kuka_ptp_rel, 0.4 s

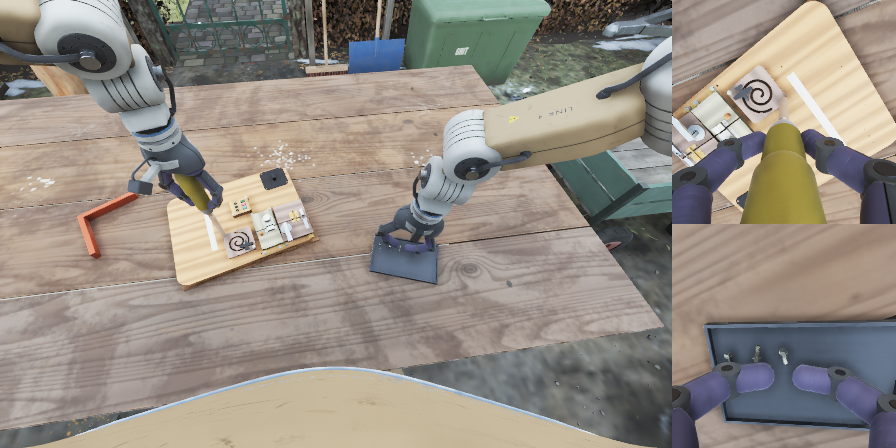R joints 96 13 -130 93 -44 2 -84, 394 -146 17, 3 11 -99, -30 -95 -11, 12, tips 0 -15 130, 0 14 130. L joints 115 26 -125 97 -65 18 57, 418 254 157, -2 1 -100, 19 98 1, 22, tips 0 19 145, 0 -19 146. Torso joints 488. Base. Head 0 57. Camera 93 0 584, 54 0 -84, 0 -100 0

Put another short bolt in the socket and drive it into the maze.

R: PTP_REL {A1 0.11, A2 0.17, A3 0.28, A4 0.24, A5 -0.29, A6 -0.08, A7 0.02}
L: PTP_REL {A1 -9.03, A2 3.44, A3 15.71, A4 -2.54, A5 -13.41, A6 -6.54, A7 -4.39}
L: GRIP(6.5)
SET_torso({t1 -1.2})
